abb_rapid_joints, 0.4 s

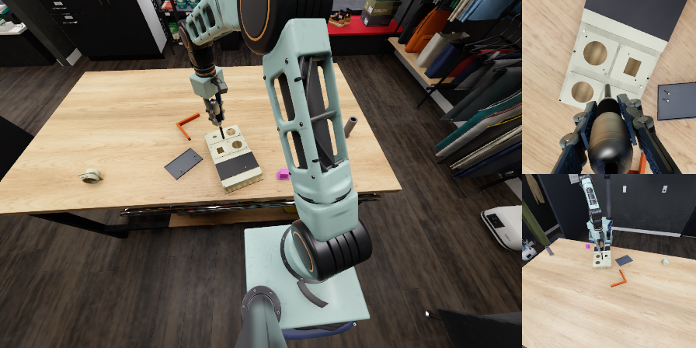R joints -15 39 16 80 -10 63 -21, 545 251 935, -1 1 -100, -81 58 2, 30. Torso joints 308. Base. Camera -13 129 1427, 50 -5 -87, -9 -100 0
MoveAbsJ [-15.4,38.7,16.0,79.6,-10.2,63.4,-21.5], vmax, fine, tool0;
g_MoveTo 30.4;
Set_torso [307.7];
Set_base [0.0,0.0,0.0];

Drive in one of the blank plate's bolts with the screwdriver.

MoveAbsJ [-15.4,38.9,15.9,79.7,-10.3,63.1,-21.5], vmax, fine, tool0;
g_MoveTo 19.4;
Set_base [0.0,0.1,0.0];
